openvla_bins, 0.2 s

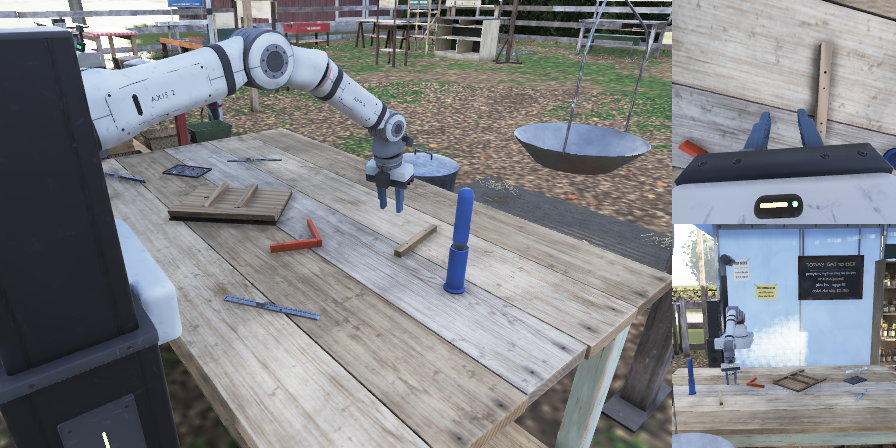R 143 -48 1212, 12 81 57, 83 24 -51, 36. Base. Camera 578, 0 -90 -44

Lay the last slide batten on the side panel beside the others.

154 141 118 132 136 129 83 128 128 128
